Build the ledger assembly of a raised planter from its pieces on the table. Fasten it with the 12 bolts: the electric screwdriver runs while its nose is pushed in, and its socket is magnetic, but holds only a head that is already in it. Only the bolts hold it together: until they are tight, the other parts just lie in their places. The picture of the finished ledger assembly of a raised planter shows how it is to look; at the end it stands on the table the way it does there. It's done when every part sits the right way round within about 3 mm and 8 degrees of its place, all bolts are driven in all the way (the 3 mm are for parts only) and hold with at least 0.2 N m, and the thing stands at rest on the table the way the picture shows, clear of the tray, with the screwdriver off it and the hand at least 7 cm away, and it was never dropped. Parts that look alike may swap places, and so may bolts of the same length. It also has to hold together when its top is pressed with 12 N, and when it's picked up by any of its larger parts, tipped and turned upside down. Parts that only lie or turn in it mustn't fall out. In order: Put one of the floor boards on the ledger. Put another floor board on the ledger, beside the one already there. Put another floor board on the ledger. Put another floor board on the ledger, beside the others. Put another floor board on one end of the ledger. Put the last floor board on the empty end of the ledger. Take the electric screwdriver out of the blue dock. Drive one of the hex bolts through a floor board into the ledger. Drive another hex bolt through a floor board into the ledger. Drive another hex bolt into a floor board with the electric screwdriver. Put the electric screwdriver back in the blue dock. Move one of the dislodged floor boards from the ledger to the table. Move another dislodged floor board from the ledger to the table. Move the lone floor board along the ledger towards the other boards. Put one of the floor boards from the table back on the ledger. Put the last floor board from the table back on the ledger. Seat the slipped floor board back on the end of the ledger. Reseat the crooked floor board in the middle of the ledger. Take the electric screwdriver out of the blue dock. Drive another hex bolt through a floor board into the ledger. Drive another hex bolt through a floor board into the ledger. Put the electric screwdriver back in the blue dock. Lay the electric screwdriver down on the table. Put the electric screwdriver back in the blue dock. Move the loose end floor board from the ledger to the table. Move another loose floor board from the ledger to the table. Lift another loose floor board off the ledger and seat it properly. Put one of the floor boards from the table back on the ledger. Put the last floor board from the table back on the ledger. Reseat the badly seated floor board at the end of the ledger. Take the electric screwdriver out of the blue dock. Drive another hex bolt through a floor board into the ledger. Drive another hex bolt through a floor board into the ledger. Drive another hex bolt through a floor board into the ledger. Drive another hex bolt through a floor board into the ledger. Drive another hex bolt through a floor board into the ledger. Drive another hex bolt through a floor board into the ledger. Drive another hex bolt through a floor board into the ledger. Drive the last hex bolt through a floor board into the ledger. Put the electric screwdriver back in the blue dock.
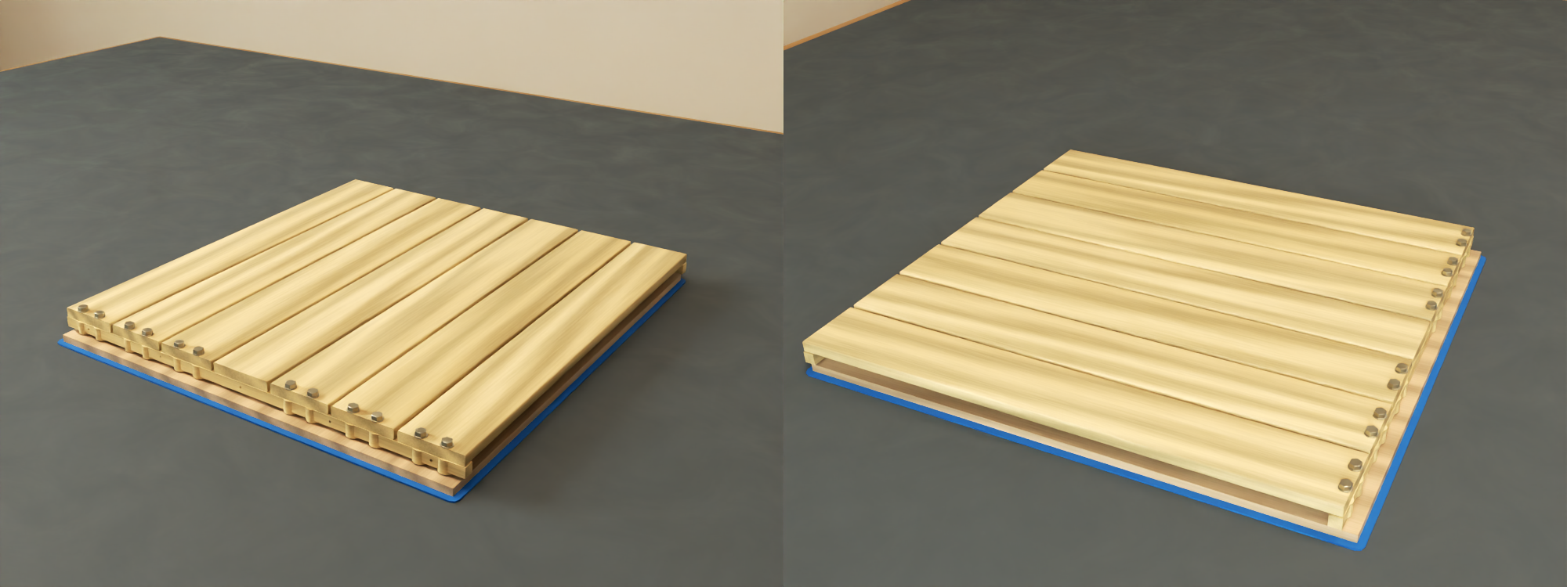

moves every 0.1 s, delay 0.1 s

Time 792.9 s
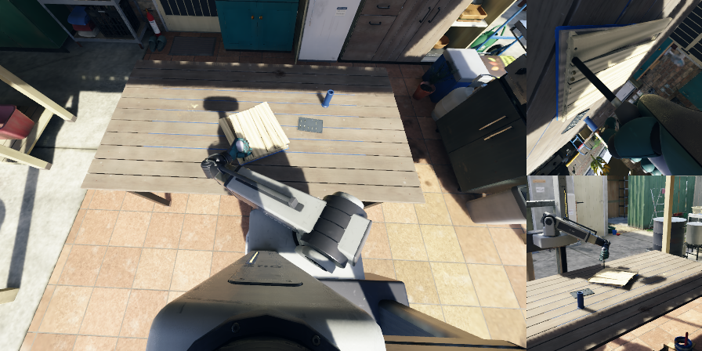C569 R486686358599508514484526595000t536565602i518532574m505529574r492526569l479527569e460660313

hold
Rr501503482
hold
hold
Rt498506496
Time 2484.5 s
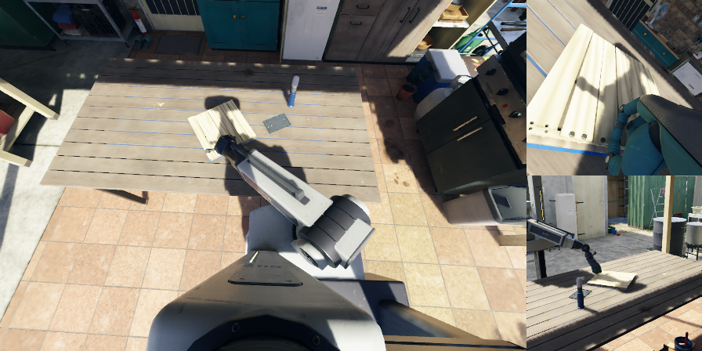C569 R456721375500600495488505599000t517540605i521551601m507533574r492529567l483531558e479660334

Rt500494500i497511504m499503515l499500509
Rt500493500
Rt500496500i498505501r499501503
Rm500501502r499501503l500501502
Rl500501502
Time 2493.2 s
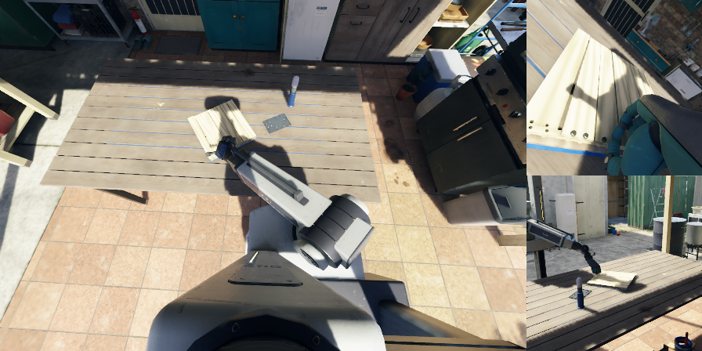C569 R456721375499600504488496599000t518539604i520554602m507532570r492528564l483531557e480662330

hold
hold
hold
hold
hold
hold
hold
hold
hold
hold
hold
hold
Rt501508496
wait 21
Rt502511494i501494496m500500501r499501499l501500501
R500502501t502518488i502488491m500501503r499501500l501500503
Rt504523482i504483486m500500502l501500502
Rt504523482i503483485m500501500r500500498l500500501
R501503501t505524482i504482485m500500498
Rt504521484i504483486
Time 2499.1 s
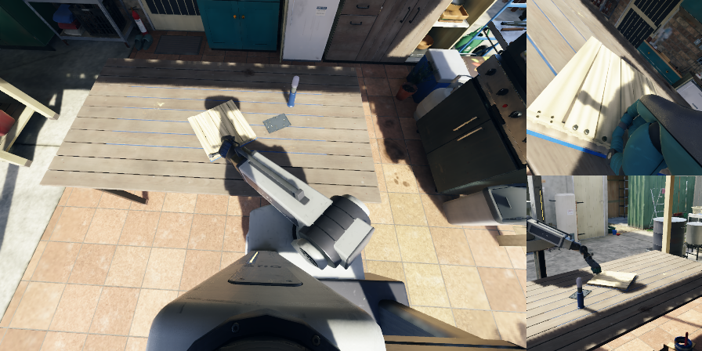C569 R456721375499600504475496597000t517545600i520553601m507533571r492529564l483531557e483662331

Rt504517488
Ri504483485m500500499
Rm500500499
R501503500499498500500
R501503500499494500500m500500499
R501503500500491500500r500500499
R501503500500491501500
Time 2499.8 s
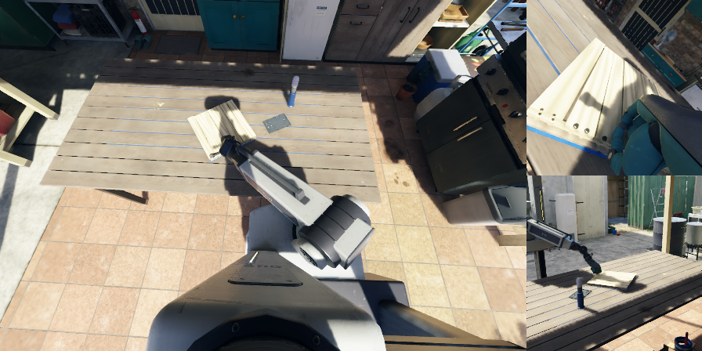C569 R456721375499600503467497594000t516545600i520553601m507533570r492529564l483531557e484662332

R501503500500493501500
hold
hold
hold
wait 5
R502503500500498500500
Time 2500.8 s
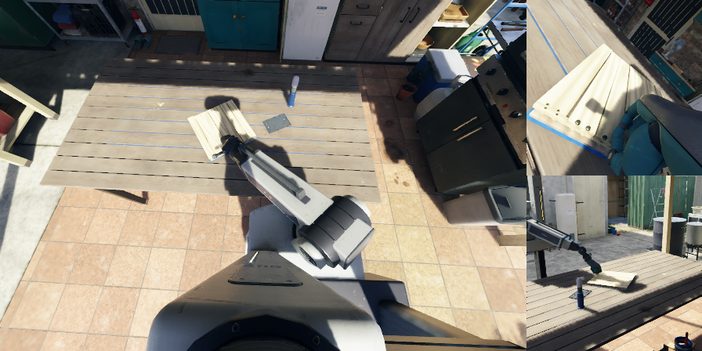C569 R456721375498600503462496592000t516545600i520553601m507533570r492529564l483531557e486662332

R502502501500495500500
R501502501500492500500
R501502501500491500500
R501502501500493500500i504483486
R501502501500496500500t505515489i504484487
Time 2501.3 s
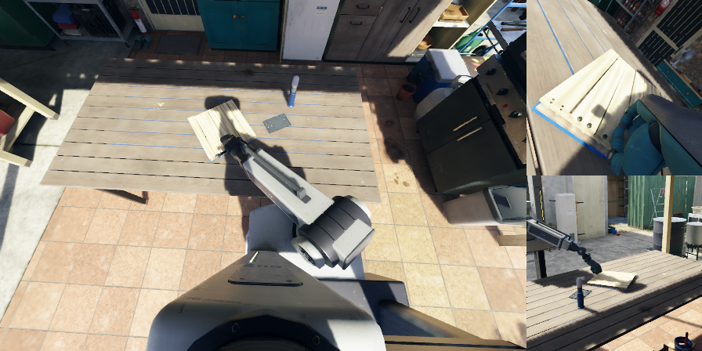C569 R456721375498600504450496587000t516545600i520553601m507533570r492529564l483531557e488662334

Ri504484488
Ri504484487m500500501
Rt505516489
Rt505517488i504483486
hold
Rm500500499
hold
R501502500499499500500
R501502500499495500500
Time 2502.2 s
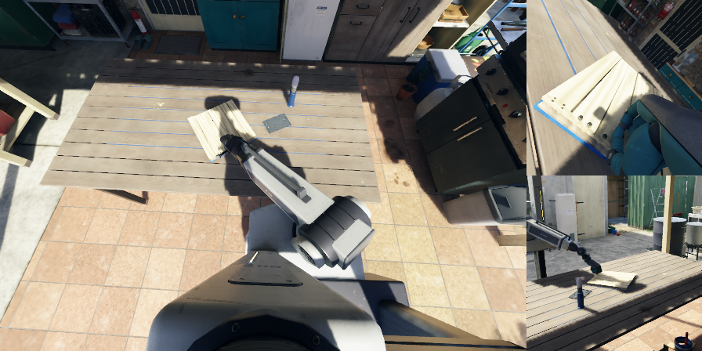C569 R455721375498600503448496585000t516545600i520553601m507533570r492529564l483531557e489662334

R502502501500492500500t505517487
R502503501500491500500
R501503501500492500500
hold
hold
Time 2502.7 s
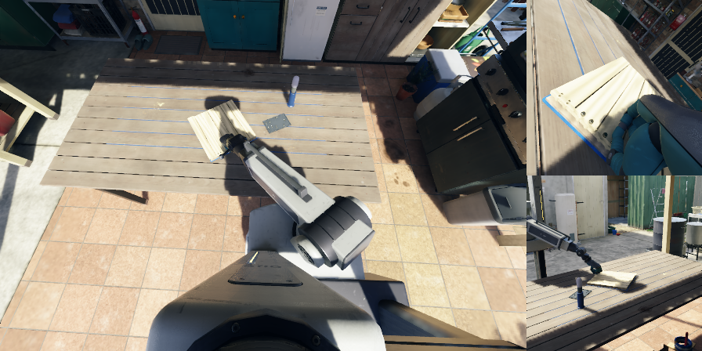C569 R455721375498600503438496579000t516545600i520553601m507533570r492529564l483531557e491662337

hold
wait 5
R501503500499499500500
R502503500499495500500
R502503501500492500500
R502503501500491500500
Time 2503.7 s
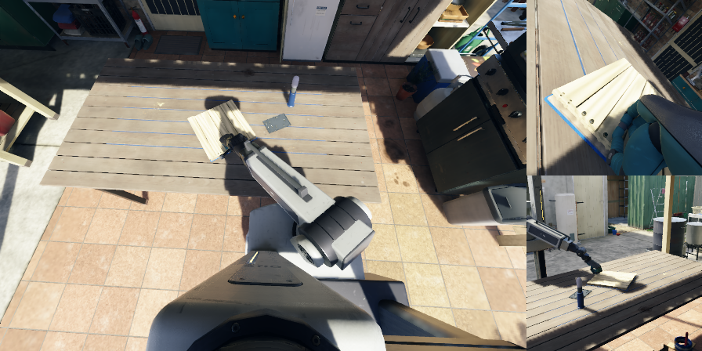C569 R456721375498600503435496575000t516545600i520553601m507533570r492529564l483531557e492662338

R501503500500492500500
R501503500500495500500
hold
hold
hold
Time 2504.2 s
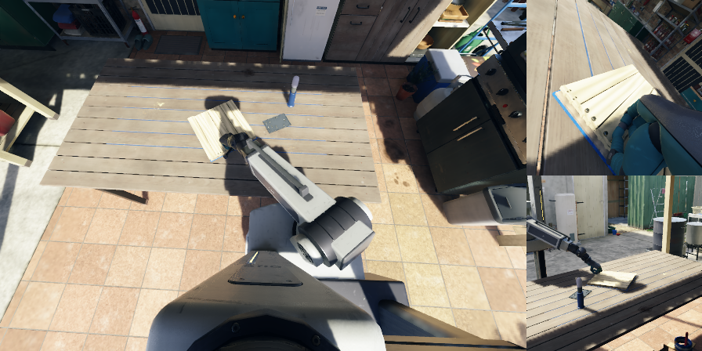C569 R456721375498600503428496569000t516545600i520553601m507533570r492529564l483531557e493662339

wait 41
R501502500
R501500500
R501499500t504515490i503485488m500500501r499500500l500500501
Rt503505496i501494495m500501507r500500503l500500506
Rt502493503i499505501m499501513r499501511l500501510
Rt501489503i498510503m499503511r500501508l500501511
Rm499503509
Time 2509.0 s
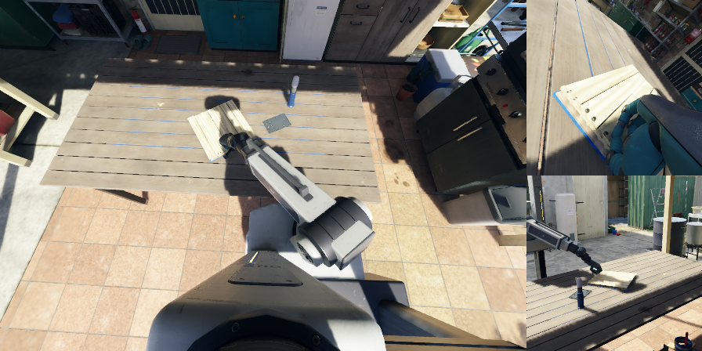C569 R456721375498600503428496569000t518540602i520557603m506534581r492530573l483532566e493661339

R500500501t500491503m500503506r500501503l500500504
Rm500501503r500501503l500501502
Rt500498500m500500502r500501503l500501502
R501500501m500500501
Rt500501499
R501498501t500501500l500500501
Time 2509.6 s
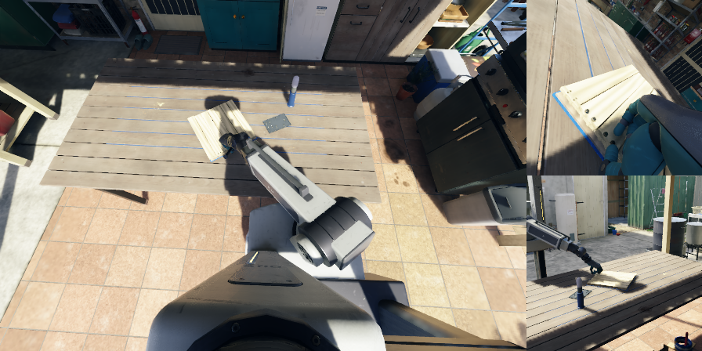C569 R455721375498600503428496569002t518533604i519562604m506536587r492531577l482532570e493661339

R501495500i499500500
R501492500
R501492501
R501494501
R501497501
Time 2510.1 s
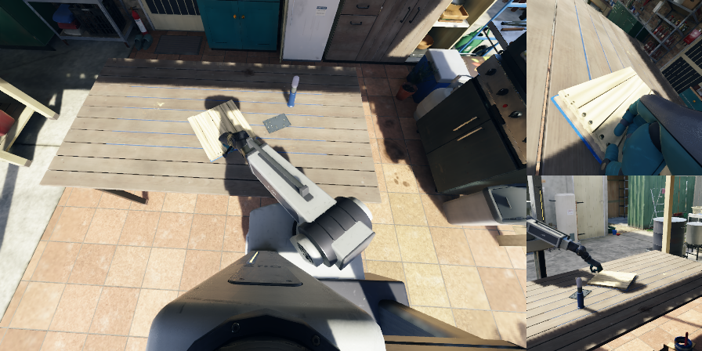C569 R456718375498600503428496569001t518533604i518562604m506536587r492531578l482532571e493659339

hold
hold
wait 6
R501495501
R501485501
R501478502
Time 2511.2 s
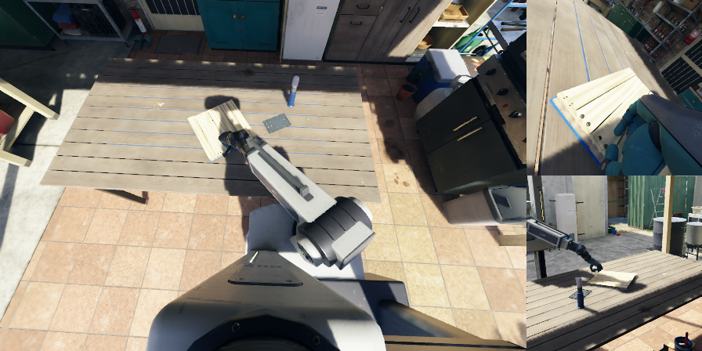C569 R456714375498600503428496569001t518533604i518562604m506536587r492531578l482532571e493656339

R501478501
R500478501
R500478500
R500482500
R501491501
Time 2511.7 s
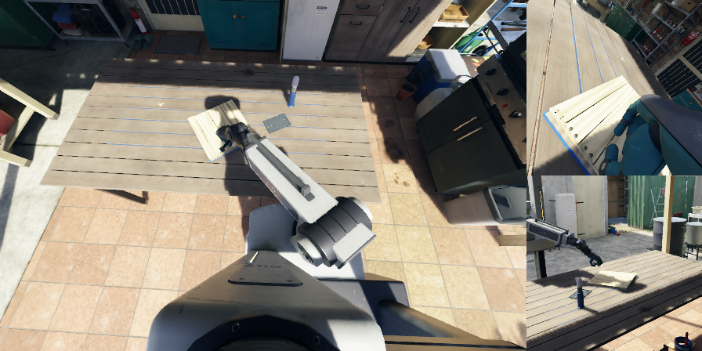C569 R455703375498600503428496569001t518533604i518562604m506536587r492531578l482532571e493646338

R501498501
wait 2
Rt501501500i500501500
Rt517508503i500506502m499504506r499501503
Rt537523500i501512504m499515516r498509514l499502504
Rt545539489i502517505m498535524r496526526l493514517
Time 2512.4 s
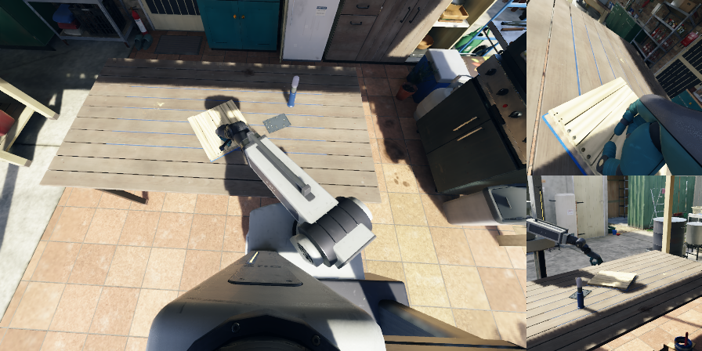C569 R455702375498600503428496569000t535540608i518568606m505541593r491533582l482533572e494646338

Rt533549476i504518503m499543522r496547529l488528522
Rt512543473i503513502m500540513r497541519l485536519
Rt497528481i503509500r499529507
Rt495512492m500512501r499514501l496517503
Rt497504499m500505500r500507500l498508501
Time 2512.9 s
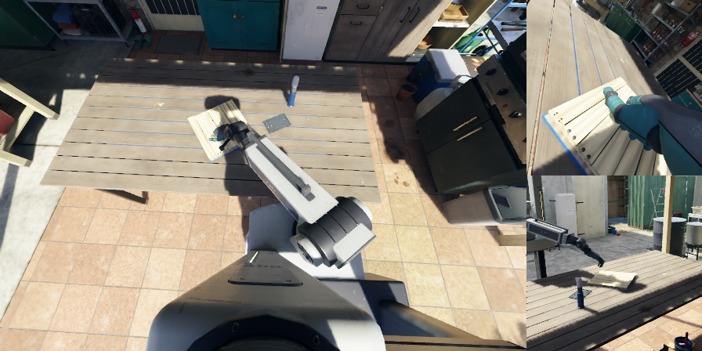C569 R455702375498600503428496569000t565595579i523588610m505590616r487583611l468572596e494646338

Rt500501500l500505500
Ri500492499m500491499r501491499l502493498
Ri499482496m500479496r501480495l503483495
Ri499474492m500471490r501472490l503477491
Ri499485495m500484495r501485494l502488496
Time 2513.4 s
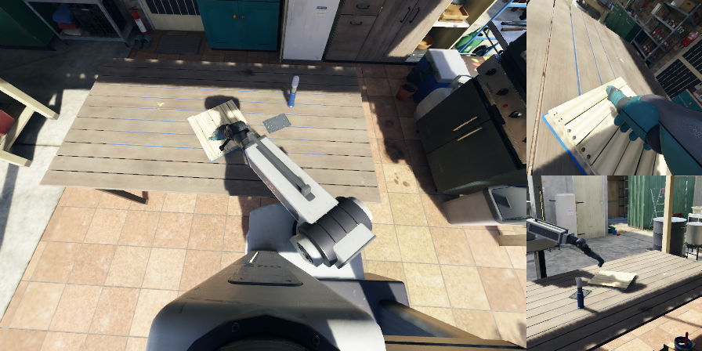C569 R455702375498600503428496569000t565596579i522572606m505573612r487567606l470560592e494646338

Ri499487493m500486492r501487492l502489494
Ri500498499m500498499r500498499l500499499
Rt499500500i500498499m500498498r500498499l500499499
Rt497501500i500497498m500497498r500498498l500499499
Rt495502500m500496497
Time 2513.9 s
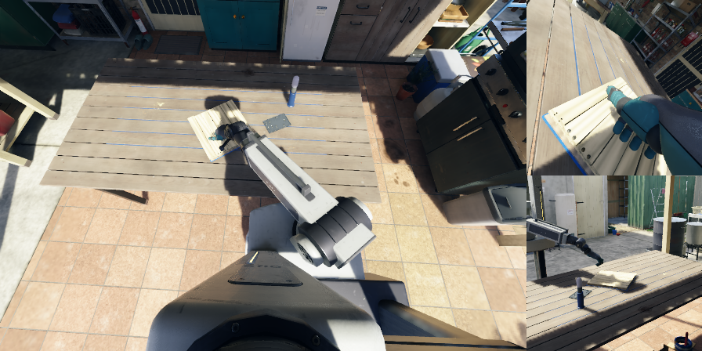C569 R455702375498600503428496569000t564596579i522561601m505562606r488557601l471552588e494646338

Rt495502499i500496497m500495496r500496497
Rt495502499i500496497m500496497r500497497l500498498
Rt499500500i500498499m500499499r500499500l500499500
Rt506498501i500498499m500499500r500499499l500499499
Rt506497501r500499500
hold
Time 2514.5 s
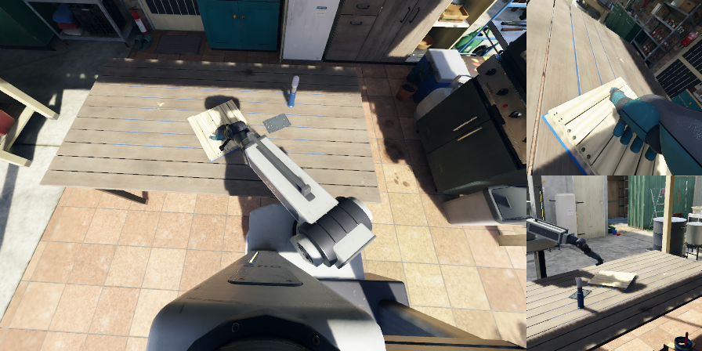C569 R455702375498600503428496569000t562597579i522556597m505557602r488553597l471549586e494646338

hold
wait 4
Ri500498498m500498498r500498498l500498498
Ri500493494m500492493r501493494l501494495
Ri500499499m500499499r500499499l500499500
Rt498501500i500499498m500498498r500499499l500499499
